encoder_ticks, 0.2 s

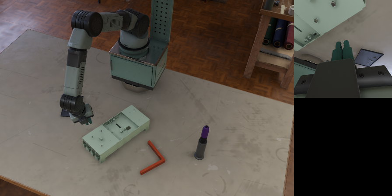R joints 14 57 13 90 -11 57 -36, 449 -70 98, -38 5 -92, 57 -77 -28, 6. Camera 1345 531 1347, -66 -23 -72, -37 93 4
2209,2697,2193,3070,1923,2701,1642,6

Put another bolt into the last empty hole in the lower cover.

2203,2650,2245,3152,1910,2551,1592,0
